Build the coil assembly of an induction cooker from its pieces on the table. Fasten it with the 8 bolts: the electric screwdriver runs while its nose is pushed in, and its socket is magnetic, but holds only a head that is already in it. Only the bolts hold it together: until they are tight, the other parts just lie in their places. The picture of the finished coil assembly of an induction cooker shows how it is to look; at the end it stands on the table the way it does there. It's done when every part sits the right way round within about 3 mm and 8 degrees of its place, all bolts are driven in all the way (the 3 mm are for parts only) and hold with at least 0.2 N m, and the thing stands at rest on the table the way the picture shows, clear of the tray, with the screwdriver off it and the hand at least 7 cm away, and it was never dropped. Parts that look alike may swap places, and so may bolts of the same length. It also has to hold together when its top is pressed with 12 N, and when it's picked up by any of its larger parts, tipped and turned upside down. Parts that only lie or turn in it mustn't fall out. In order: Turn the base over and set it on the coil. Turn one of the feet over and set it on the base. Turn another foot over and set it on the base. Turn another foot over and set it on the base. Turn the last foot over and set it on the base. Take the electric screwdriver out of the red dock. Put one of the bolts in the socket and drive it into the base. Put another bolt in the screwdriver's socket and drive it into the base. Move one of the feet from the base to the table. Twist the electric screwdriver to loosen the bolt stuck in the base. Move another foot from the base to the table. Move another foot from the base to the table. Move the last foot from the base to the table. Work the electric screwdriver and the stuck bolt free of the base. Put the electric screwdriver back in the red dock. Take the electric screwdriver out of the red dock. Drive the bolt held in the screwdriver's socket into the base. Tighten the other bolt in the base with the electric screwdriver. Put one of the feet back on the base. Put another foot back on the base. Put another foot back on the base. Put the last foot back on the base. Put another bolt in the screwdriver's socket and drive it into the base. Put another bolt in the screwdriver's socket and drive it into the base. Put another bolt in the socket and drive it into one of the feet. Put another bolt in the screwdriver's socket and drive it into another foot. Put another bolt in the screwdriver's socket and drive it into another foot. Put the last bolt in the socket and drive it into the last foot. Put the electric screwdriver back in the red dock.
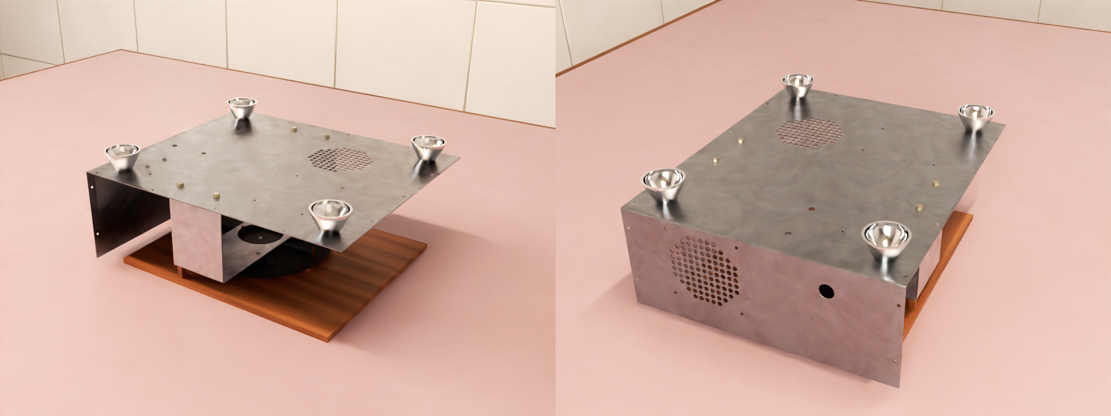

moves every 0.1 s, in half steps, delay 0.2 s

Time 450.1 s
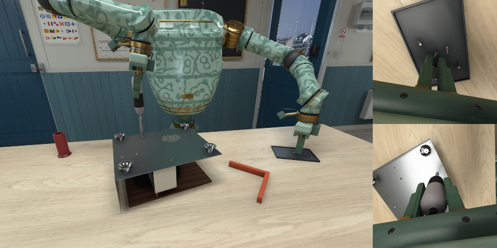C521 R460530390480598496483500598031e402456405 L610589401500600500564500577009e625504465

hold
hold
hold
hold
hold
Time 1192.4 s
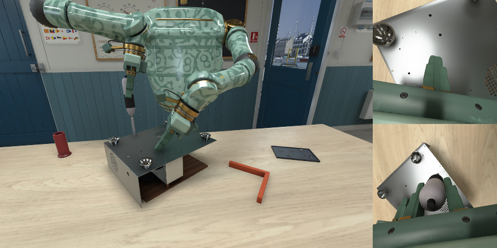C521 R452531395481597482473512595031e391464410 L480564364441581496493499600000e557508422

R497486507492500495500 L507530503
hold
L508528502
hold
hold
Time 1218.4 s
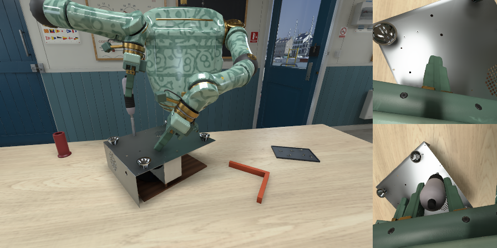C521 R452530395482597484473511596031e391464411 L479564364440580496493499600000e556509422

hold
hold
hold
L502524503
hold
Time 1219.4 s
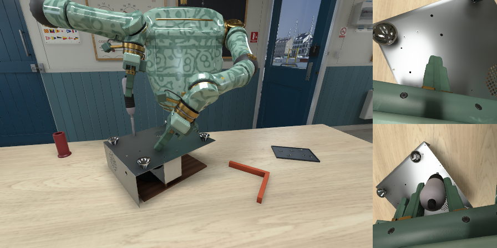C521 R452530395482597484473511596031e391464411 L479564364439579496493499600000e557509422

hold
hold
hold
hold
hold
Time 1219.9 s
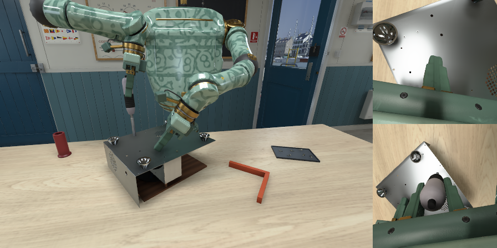C521 R452530395482597484473510596031e391464411 L479564364439579496493499600000e557509422

hold
hold
hold
hold
hold
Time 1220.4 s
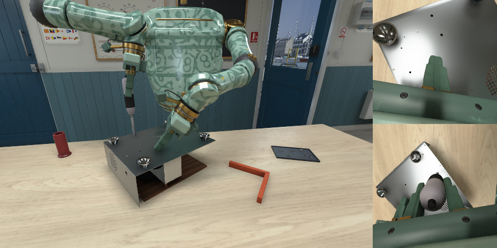C521 R452530395482597484473510596031e391464411 L479564364439579496493499600000e557509422

hold
hold
hold
hold
hold
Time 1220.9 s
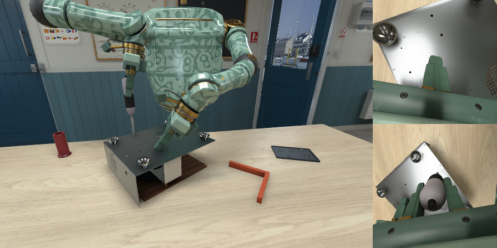C521 R452530395482597484473510596031e391464411 L479564364439579496493499600000e557509422

hold
hold
hold
hold
hold
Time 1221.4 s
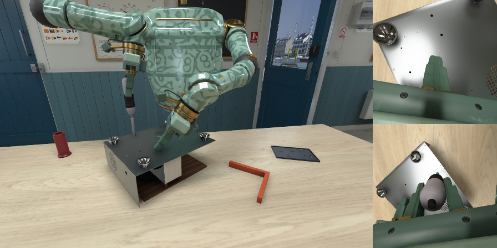C521 R452530395482597484473510596031e391464411 L479564364439579496493499600000e557509422

hold
hold
hold
hold
hold
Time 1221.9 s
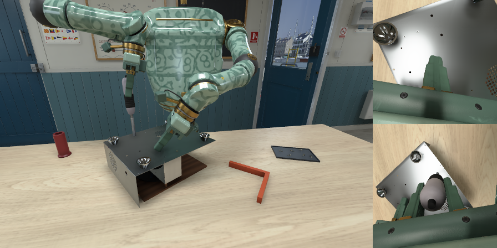C521 R452530395482597484473510596031e391464411 L479564364439579496493499600000e557509422

hold
hold
R498498504
R498496504 L500526504
hold
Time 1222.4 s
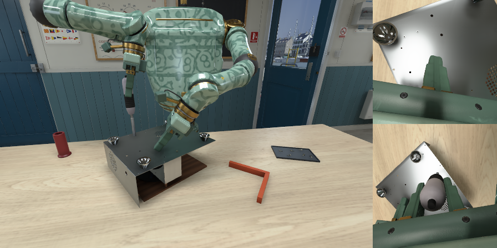C521 R452530395482597484473511596031e391464411 L479564364439579496493499600000e557509422

R498494504
hold
hold
hold
hold
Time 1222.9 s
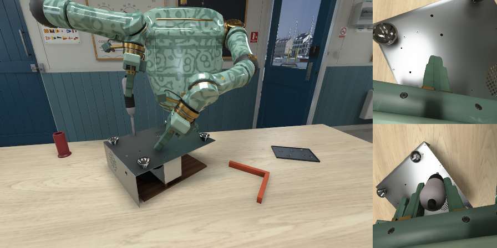C521 R452530395482597484473511596031e391464411 L479564364439579496493499600000e557509422

hold
hold
hold
hold
hold
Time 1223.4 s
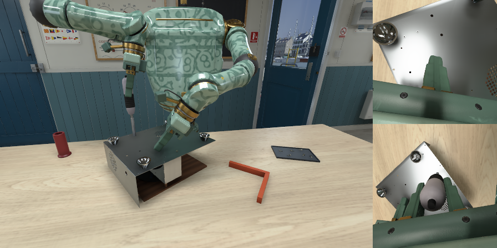C521 R452530395482597484473511596031e391464411 L479564364439579496493499600000e557509422

hold
hold
hold
hold
hold
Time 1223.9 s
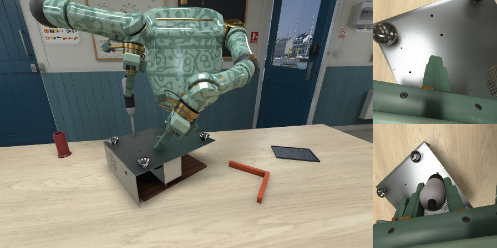C521 R452530395482597484473511596031e391464411 L479564364439579496493499600000e557509422

hold
L500528504
R496492505496500498500
R497490507495500496500 L502528503
R497490507493500497500
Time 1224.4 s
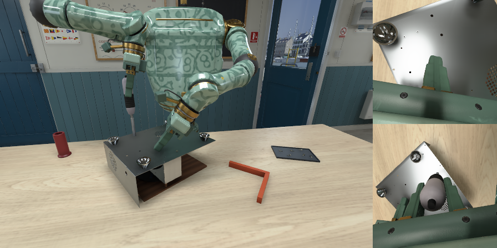C521 R452530395482597484472511596031e391464411 L479564364439579496493499600000e557509422

R495488508 L502530503
hold
R494488506493502497500
hold
hold
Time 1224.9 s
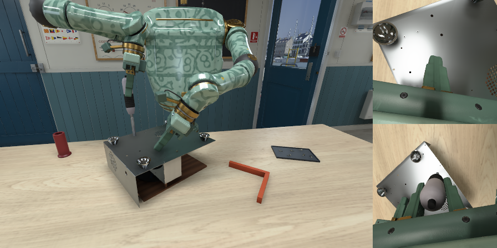C521 R452530396482597483472512595031e390464411 L479564364439579496493499600000e557509422

hold
R496488505493500497500
hold
hold
hold
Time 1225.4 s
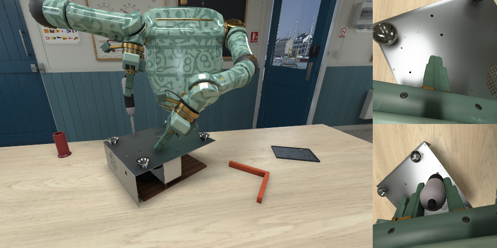C521 R452530396483597483472512595031e390464412 L479564364439579496493499600000e557509422

hold
hold
hold
R497488507
hold
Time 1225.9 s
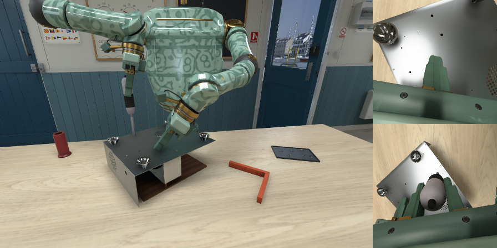C521 R452530396483597483472512595031e390464412 L479564364439579496493499600000e556509422

R495488508 L504530502
hold
R495488508
R495488508493502497500
hold
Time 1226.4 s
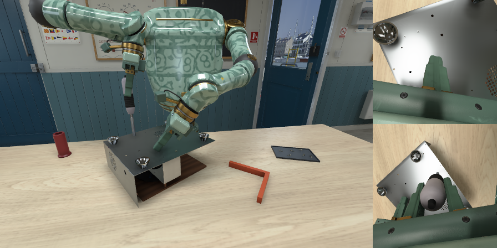C521 R451530396483597482472512595031e389464412 L478564364439579497493499600000e556509422

hold
R498498501500500500500 L498500501500500500500
hold
hold
hold
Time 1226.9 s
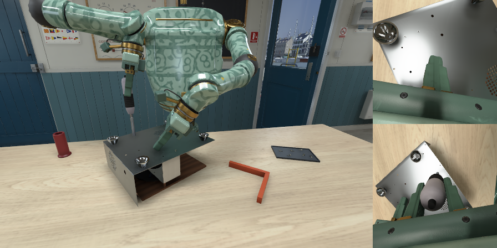C521 R451530396483597484473511596031e390464412 L478564364438578497494499600000e557509422

hold
hold
hold
hold
hold
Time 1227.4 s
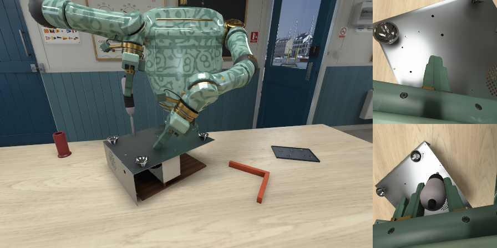C521 R451530396483597484472511596031e390464412 L478564364438579497493499600000e557509422

hold
hold
hold
hold
hold
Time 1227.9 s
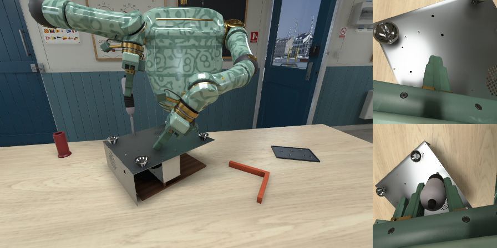C521 R451530396483597484472511596031e390464412 L478564364438579497493499600000e556509422

hold
hold
hold
hold
hold
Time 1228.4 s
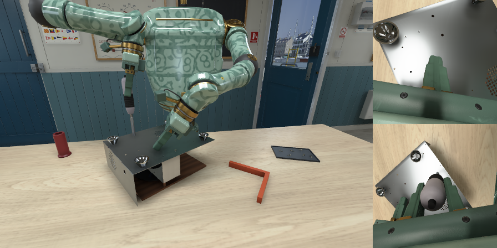C521 R451530396483597484472511596031e390464412 L478564364438579497493499600000e556509422

hold
hold
hold
hold
hold
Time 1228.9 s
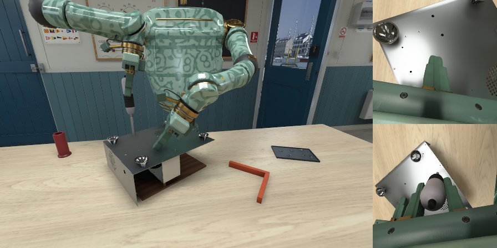C521 R451530396483597484472511596031e390464412 L478564364438579497493499600000e556509422

hold
hold
hold
hold
hold
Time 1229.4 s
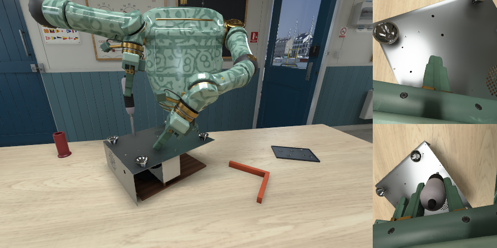C521 R451530396482597484472511596031e390464412 L478564364438579497493499600000e556509422

hold
hold
hold
hold
hold
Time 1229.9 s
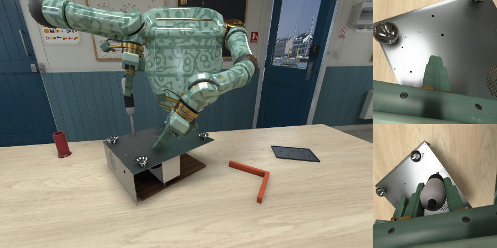C521 R451530396483597484472511596031e390464412 L478564364438579497493499600000e556509422

hold
hold
hold
hold
hold
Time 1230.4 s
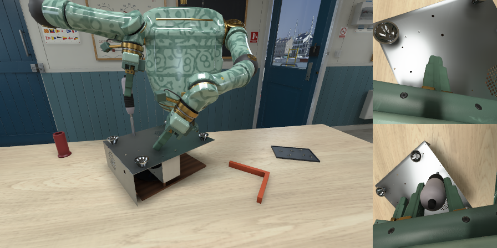C521 R451530396483597484472511596031e390464412 L478564364438579497493499600000e556509422

hold
hold
hold
hold
hold
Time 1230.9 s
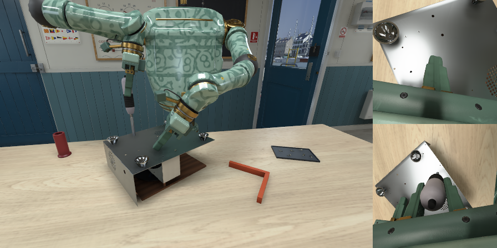C521 R451530396483597484472511596031e390464412 L478564364438579497493499600000e556509422

hold
hold
hold
hold
hold
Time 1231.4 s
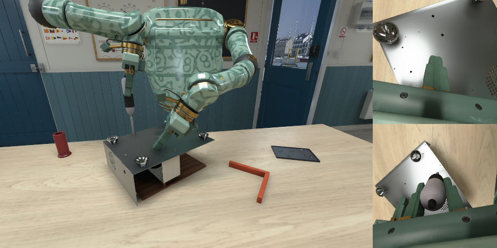C521 R451530396482597484472511596031e390464412 L478564364438579497493499600000e556509422

hold
hold
hold
hold
hold
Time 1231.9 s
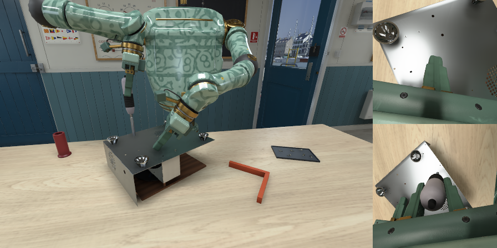C521 R451530396482597484472511596031e390464412 L478564364438579497493499600000e556509422

hold
hold
hold
hold
hold
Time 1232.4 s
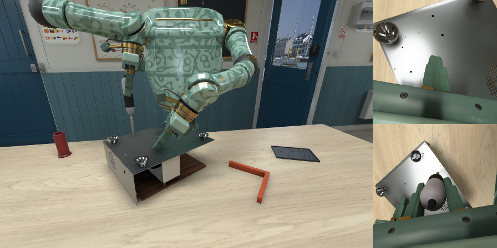C521 R451530396483597484472511596031e390464412 L478564364438579497493499600000e556509422

hold
hold
hold
hold
hold
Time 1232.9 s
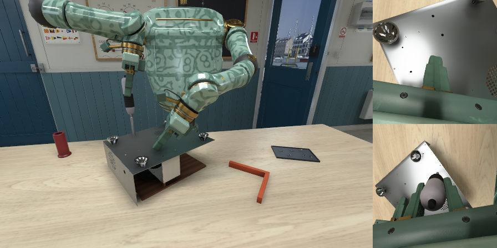C521 R451530396482597484472511596031e390464412 L478564364438579497493499600000e556509422

hold
hold
hold
hold
hold
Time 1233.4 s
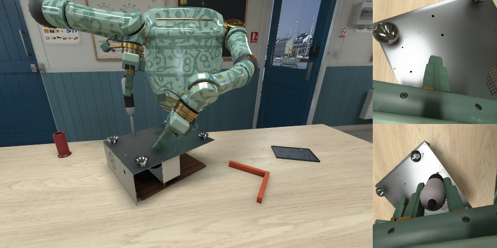C521 R451530396482597484472511596031e390464412 L478564364438579497493499600000e556509422

hold
hold
hold
hold
hold
